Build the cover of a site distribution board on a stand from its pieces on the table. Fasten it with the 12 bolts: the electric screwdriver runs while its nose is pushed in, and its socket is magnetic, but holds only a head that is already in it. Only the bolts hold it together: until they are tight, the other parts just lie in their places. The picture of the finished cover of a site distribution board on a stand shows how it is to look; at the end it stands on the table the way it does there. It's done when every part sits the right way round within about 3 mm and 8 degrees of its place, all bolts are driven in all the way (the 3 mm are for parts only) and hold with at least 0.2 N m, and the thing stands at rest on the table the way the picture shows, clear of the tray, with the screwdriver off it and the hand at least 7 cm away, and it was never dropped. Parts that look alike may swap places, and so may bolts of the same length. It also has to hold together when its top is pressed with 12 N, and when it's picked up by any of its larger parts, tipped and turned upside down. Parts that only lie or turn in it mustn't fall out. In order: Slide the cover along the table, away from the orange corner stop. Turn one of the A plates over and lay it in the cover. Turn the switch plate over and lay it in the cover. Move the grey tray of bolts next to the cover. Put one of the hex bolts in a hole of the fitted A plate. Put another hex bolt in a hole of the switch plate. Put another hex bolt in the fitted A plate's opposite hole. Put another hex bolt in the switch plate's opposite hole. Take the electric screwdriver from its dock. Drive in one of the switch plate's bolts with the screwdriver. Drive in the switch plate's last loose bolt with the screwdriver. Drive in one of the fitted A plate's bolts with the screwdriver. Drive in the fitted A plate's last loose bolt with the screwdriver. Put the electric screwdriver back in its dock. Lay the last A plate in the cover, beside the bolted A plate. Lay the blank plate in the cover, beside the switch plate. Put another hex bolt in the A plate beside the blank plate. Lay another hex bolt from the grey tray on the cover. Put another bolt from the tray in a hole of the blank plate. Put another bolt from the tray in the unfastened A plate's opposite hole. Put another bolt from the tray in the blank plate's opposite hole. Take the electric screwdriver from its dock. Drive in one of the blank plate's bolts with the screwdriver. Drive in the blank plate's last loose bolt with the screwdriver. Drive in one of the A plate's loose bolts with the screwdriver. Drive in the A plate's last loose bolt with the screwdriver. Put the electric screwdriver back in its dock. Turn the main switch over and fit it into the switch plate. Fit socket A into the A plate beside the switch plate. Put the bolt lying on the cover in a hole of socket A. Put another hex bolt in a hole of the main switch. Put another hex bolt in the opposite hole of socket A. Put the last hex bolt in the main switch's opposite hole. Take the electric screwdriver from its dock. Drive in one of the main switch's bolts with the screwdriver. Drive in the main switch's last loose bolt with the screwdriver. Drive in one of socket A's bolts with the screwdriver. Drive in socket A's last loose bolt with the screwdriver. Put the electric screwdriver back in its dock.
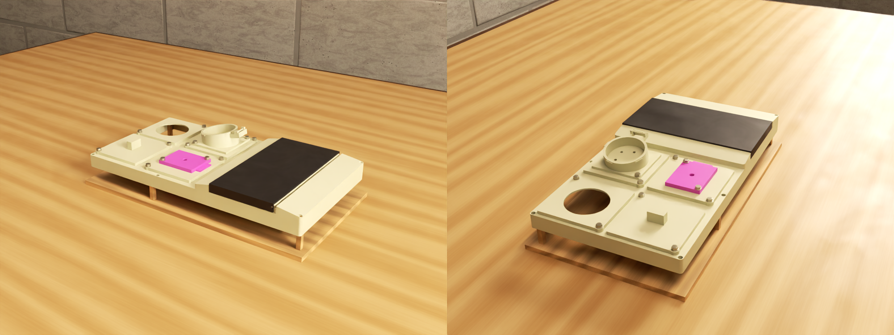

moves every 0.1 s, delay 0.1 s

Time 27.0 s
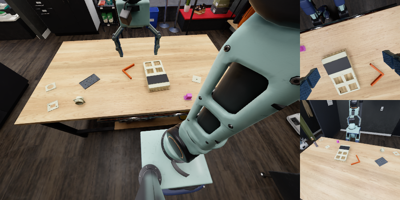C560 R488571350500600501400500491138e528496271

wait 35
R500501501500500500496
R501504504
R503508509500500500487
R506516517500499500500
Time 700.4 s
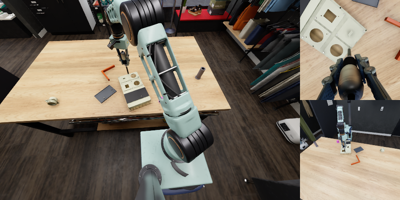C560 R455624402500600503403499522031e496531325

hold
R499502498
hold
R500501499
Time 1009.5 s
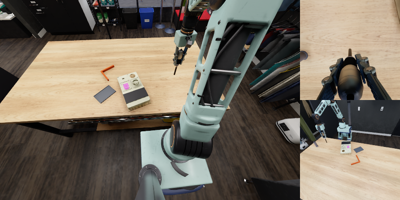C560 R545612388500600501405500469031e538507307

R454502489500484500500
R455501488500484501500
R455500488500484501500
R456500488500484500500
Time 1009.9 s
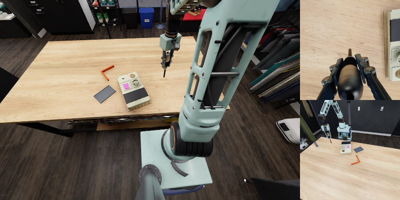C560 R527613383500600501414501449031e533505304

R456500489500483500500
R454500489500483501500
R452499489500483501500
R453500488500483501500
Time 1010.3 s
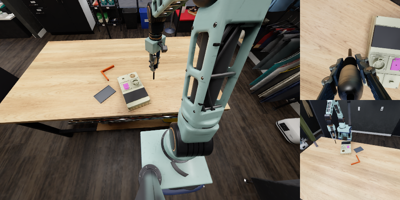C560 R505614377500600501432501427031e529504302

R455501488500484500500
R456501489500484500500
R455502489500483501500
R455504489499484501500
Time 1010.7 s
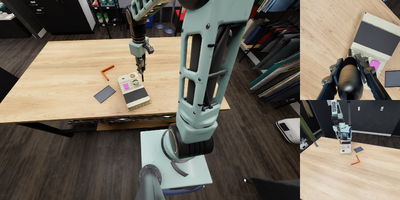C560 R485614372500600501452501412031e524505302

R455507490500484501500
R457509491500484500500
R463510491500487500500
R472509493500491501500
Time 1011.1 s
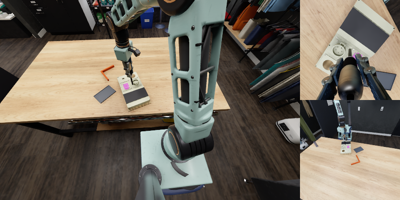C560 R466618368500600500474500403031e517508307

R486506496500495501500
R495503499
hold
hold
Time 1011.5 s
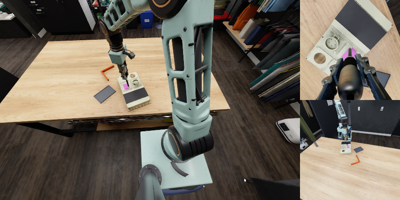C560 R460621366499600500481500402031e514510309

R501499500
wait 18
R500500500
R501502499
R501505499
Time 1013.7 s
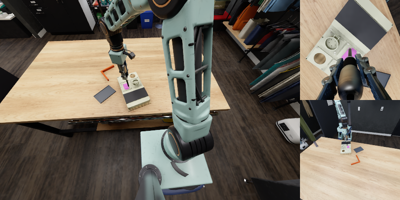C560 R460621366499600500481500402031e514510309

R501505500
R500505500
R500506500
R500506500
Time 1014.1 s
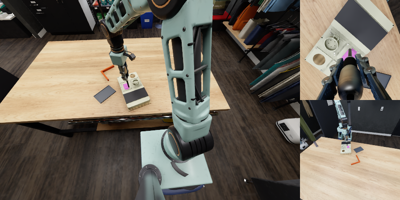C560 R460622366499600500481500402031e514510310

R500504500500500499500
hold
R501505500
hold
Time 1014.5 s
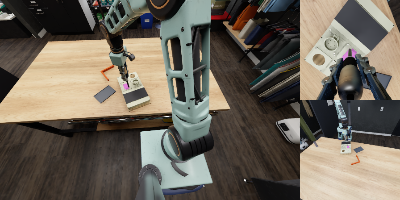C560 R460623366500600500481500402031e513511310

R500505500
hold
hold
R501505499
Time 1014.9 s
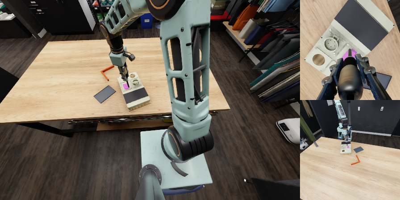C560 R460623366500600500481500402031e513511311

hold
R502505499500500500500
R502505500
hold
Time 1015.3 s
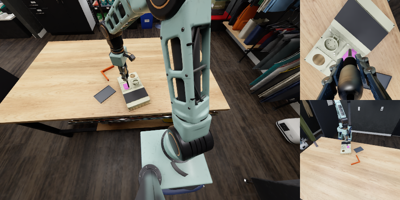C560 R460623366500600500481500402031e513511310

R501505501
R500505501
hold
R500505500
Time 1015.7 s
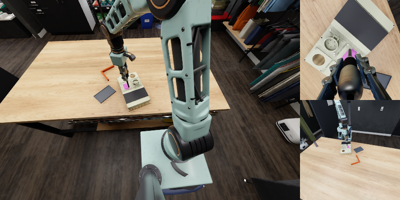C560 R460623366499600500481500402031e513511311

hold
hold
R501505500
hold
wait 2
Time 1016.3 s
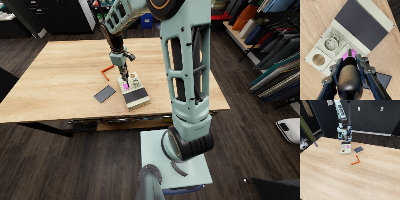C560 R460623366499600500481500402031e513511311

hold
hold
hold
hold
R501506500
hold
R501505500
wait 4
R501506500
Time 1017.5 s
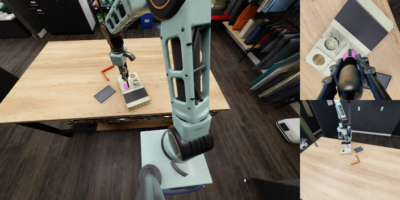C560 R460623366499600500481500402031e513511310

hold
R501505500
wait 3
R501506500
hold
hold
R500505500
hold
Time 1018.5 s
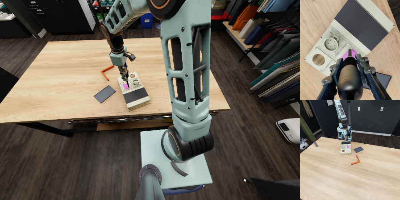C560 R460623366499600500481500402031e513511311

hold
R501505500
hold
hold
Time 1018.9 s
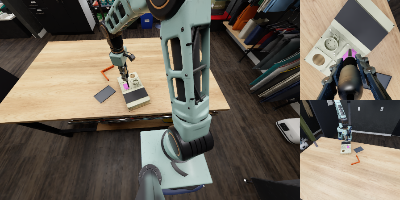C560 R460623366500600500481500402031e513511311

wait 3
R501506501
hold
R501505500
R501505500
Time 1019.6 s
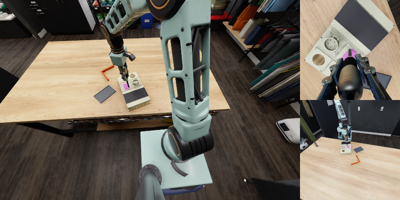C560 R460623366499600500481500402031e513511311

hold
hold
hold
hold
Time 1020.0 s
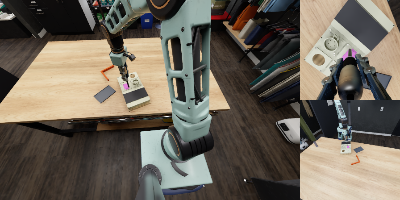C560 R460623366499600500481500402031e513511311

hold
hold
R501506500
hold
hold
R501505500
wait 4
R501506501
hold
R501505500
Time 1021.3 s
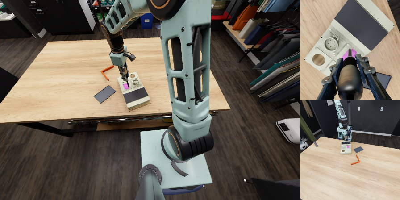C560 R460623366499600500481500402031e513511311

hold
hold
hold
hold
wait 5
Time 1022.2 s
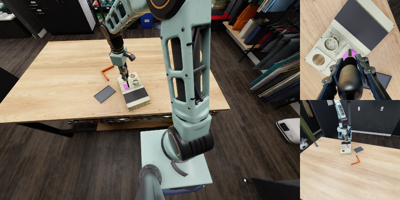C560 R460623366499600500481500402031e513511311

hold
R501503501
R500502501
hold
R500503499
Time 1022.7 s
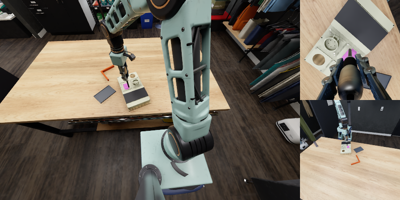C560 R460623366499600500481499402031e513511311

R501502498
R502502499
R503502500
R503502502
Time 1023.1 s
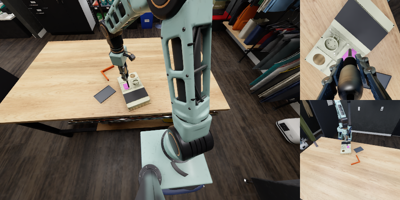C560 R460623366499600501481500402031e513510310

R502502503
R501502503
R499502502
R498501501
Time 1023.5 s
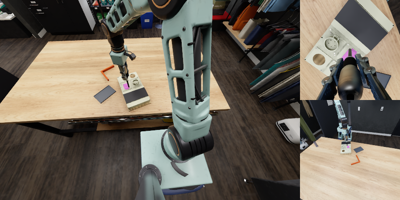C560 R461623367499600499481499402031e514511311

R499501499
R500500498
R501501498
hold
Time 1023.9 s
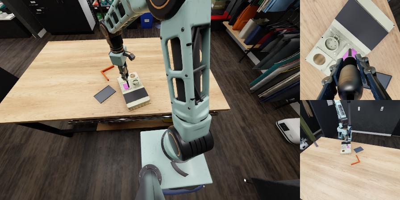C560 R460623366500600500481500402031e513511310

R501500500
R501501501
hold
hold
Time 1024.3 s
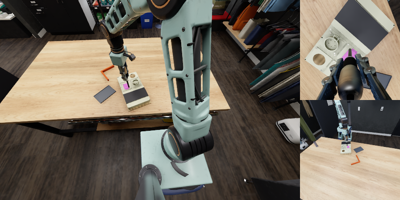C560 R460623366499600500481500402031e513511310

hold
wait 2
R501502500
R501503500
R501504500
